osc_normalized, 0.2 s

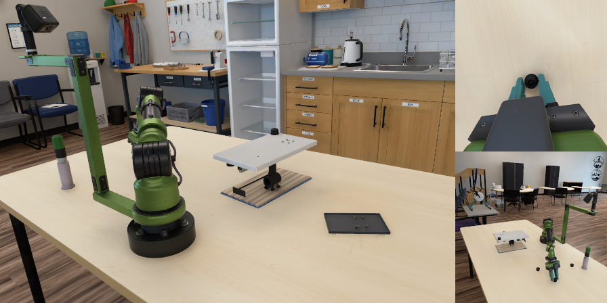R 339 562 778, 0 37 -93, 100 0 0, 31. Camera -481 -666 1258, 71 63 -32, 65 -76 -6

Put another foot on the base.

[-0.001, 0.000, 0.001, 0.000, 0.000, 0.000, 0.49]
